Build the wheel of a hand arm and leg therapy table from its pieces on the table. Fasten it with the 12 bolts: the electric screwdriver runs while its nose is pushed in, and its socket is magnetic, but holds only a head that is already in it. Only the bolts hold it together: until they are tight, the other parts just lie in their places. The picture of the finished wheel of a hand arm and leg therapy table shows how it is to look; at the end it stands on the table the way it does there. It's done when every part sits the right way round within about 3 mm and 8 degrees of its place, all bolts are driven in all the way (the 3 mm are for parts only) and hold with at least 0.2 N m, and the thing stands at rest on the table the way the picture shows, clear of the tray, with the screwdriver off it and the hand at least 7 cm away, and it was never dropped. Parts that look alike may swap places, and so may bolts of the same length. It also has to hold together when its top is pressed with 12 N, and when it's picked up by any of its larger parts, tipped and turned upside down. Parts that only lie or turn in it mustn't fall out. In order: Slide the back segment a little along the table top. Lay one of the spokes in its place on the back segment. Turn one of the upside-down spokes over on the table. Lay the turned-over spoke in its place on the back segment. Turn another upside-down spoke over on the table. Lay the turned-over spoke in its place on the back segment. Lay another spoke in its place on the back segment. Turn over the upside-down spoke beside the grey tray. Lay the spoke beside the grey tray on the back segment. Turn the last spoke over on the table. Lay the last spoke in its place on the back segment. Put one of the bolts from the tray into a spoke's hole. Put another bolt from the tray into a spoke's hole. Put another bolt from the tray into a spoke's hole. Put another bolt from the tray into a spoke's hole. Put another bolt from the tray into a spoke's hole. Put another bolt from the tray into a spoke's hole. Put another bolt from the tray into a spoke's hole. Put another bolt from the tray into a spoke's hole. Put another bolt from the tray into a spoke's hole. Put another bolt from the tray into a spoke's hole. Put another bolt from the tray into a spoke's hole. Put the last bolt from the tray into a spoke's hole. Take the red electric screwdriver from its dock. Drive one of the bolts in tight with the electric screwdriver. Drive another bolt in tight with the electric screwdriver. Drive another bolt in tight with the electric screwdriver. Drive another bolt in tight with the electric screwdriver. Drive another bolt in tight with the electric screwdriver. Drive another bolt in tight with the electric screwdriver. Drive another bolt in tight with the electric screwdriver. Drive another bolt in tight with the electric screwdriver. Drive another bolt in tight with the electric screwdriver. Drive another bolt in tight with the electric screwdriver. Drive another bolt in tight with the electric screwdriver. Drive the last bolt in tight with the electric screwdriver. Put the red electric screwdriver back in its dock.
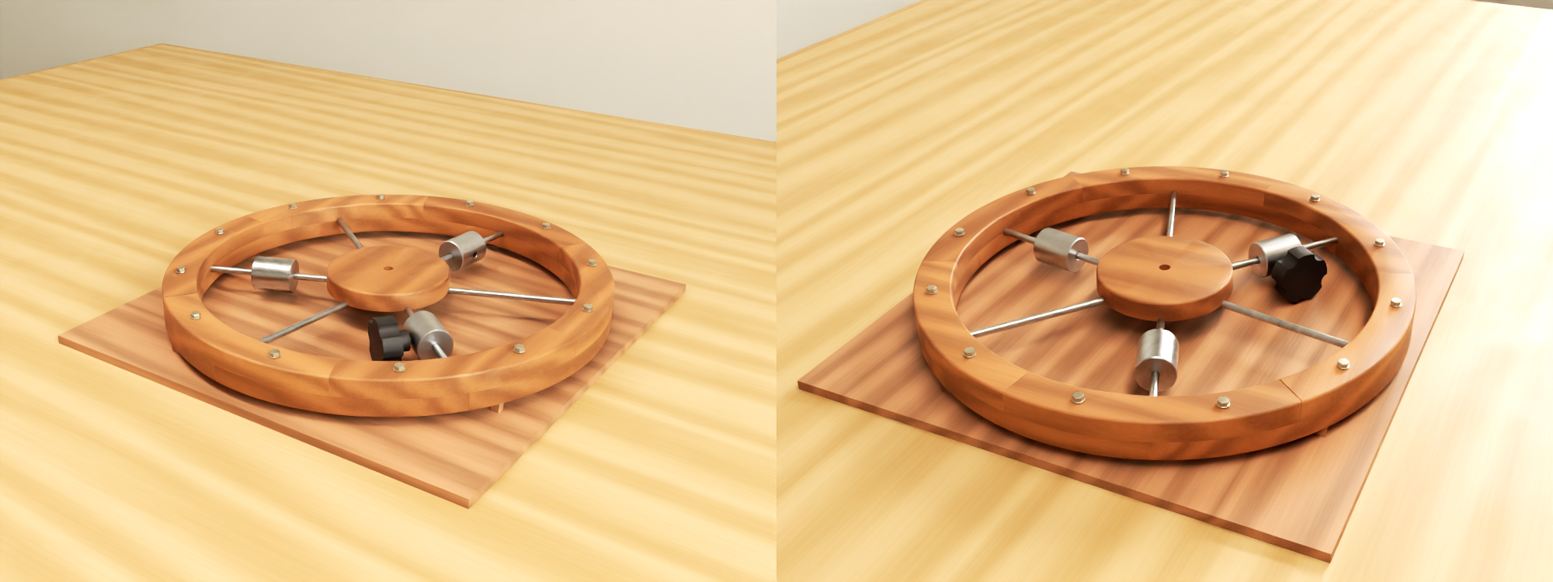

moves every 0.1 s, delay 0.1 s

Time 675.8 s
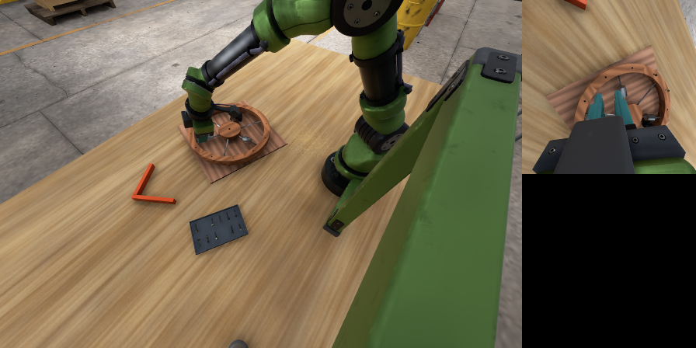C557 R455610352474593528462464585022e533515319

R508500476509486490500e502499496
R508501476509486490500e501500497
R508500476509487490497e500500497
R508500477510487490500e499501498
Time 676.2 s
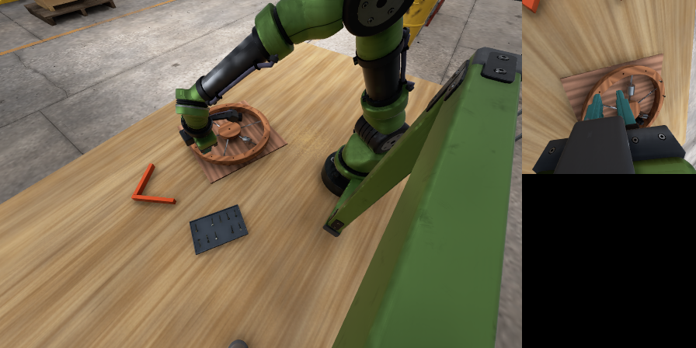C557 R459610341482591536440461570027e534514318

R508500478510487490500e498501499
R508500478509487490507e497502499
R508500477509487490500e497503498
R508500476509486490500e495504497
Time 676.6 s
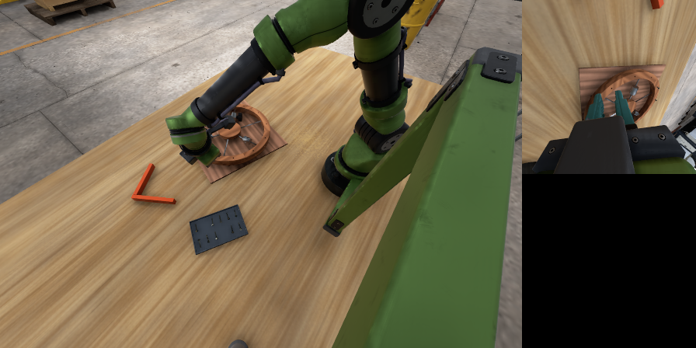C557 R462610331487588546422462550024e533515317

R508500476509486491500e494504497
R508500476509487491500e493506497
R507501476510487490500e490508496
R507503475510487490500e488510495
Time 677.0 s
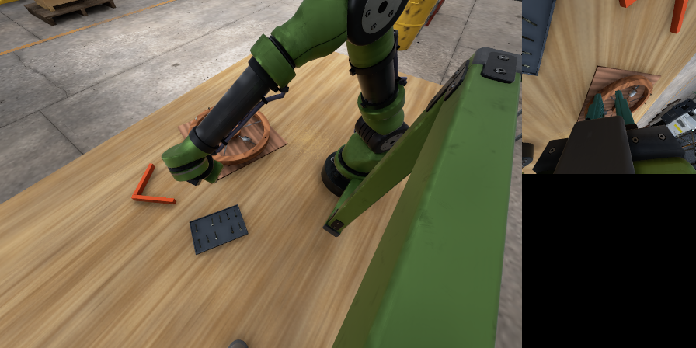C557 R466610321489582556409469528024e530518316

R507504475509487490500e488511494
R508505475509487490500e488512493
R508506474509487490500e487513491
R508507473509487491500e487515490
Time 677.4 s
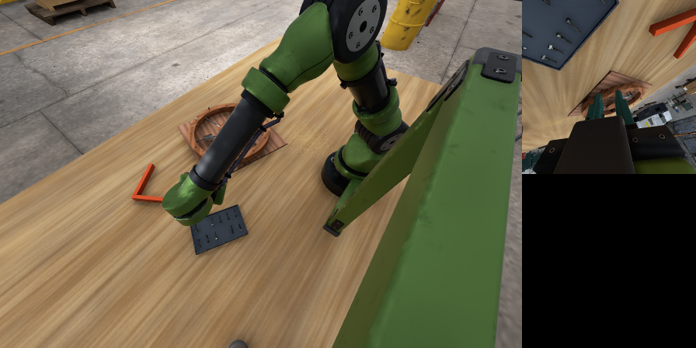C557 R469612310488575565402481505024e525523312

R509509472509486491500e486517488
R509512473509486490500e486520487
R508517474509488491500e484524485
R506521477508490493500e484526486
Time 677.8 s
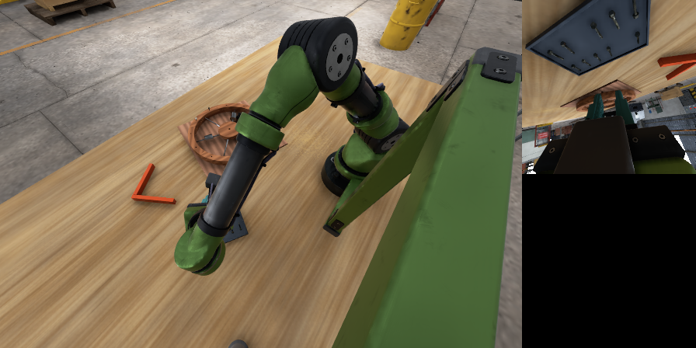C557 R473617298485568572401495484024e518532307

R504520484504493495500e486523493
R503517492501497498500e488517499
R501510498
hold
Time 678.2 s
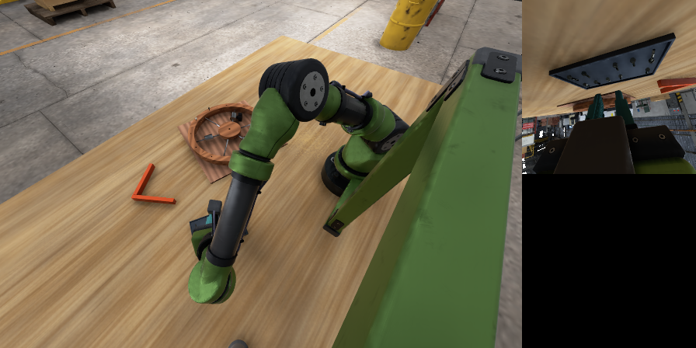C557 R474624293483565574403500478024e514539305

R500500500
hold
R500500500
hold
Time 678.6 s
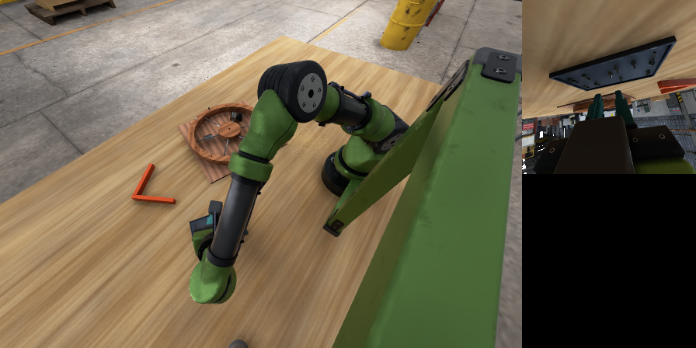C557 R474624293483566574403500478024e514539305

hold
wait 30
R500498500
R500493500e499498506
R503487502500498500500e500494511
